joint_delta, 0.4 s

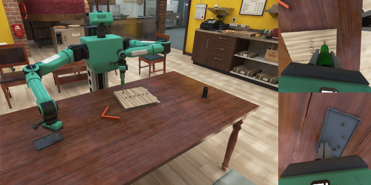R joints 77 63 -90 68 -91 77 -119, 625 -592 16, 0 0 -100, -84 -54 0, 2. L joints 96 22 -93 130 94 -86 -7, 354 24 164, -1 0 -100, -91 41 1, 37. Torso joints 557. Base. Camera 1598 -678 747, -73 51 -45, 57 82 1

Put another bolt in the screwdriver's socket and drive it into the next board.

R514523512566510525548498 L507501511503511498523463 B500500500
